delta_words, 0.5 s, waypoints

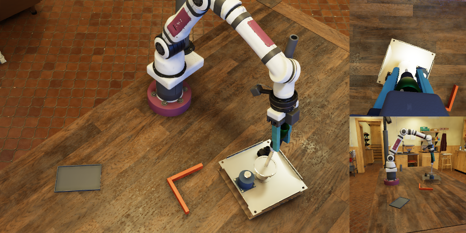R 314 867 575, 17 96 -20, -76 0 -65, 34. Camera 1880, 1 79 61, 100 -2 0

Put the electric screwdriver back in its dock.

R right 64 up 20 away 190 tipaway 2 ccw 23 tipleft 2 close 34
